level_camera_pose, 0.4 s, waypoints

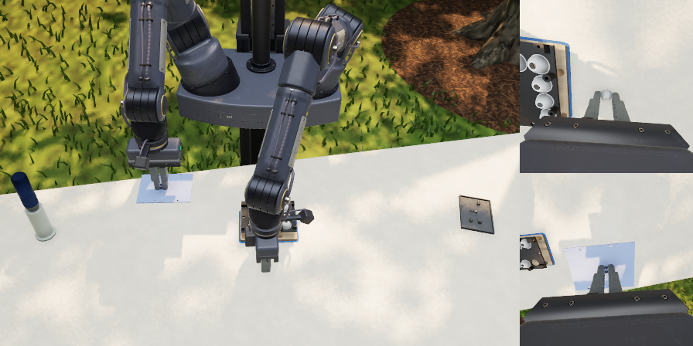R -225 785 779, 0 100 0, -100 0 -2, 7. L 17 905 646, 0 100 0, 5 0 -100, 21. Base. Camera 920, 0 69 72, 100 0 0
R444696445500600500400500498007 L504726412500600500505500400021 B500500500

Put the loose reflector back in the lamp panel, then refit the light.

R444696445500600500400500498000 L503711414500600500505499400018
